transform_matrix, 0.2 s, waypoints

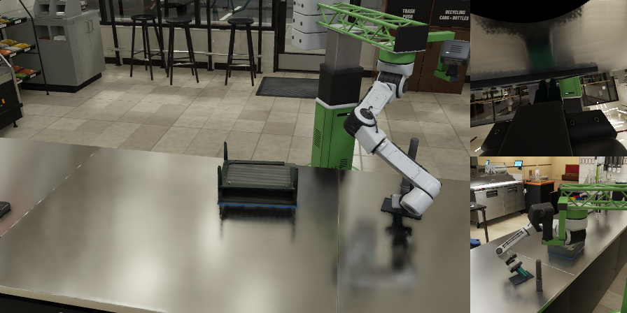R 645 -128 21, -79 32 -53, -38 -93 0, 7. Base. Camera 1852 -1168 965, -85 26 -45, 30 95 -1
matrix: 0.491 -0.377 -0.786 0.645 -0.199 -0.926 0.320 -0.128 -0.848 -0.001 -0.530 0.021; gripper: 0.007
base: 0.000 0.000 0.000

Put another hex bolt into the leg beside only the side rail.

matrix: 0.495 -0.374 -0.784 0.644 -0.198 -0.927 0.317 -0.127 -0.846 -0.002 -0.533 0.019; gripper: 0.000
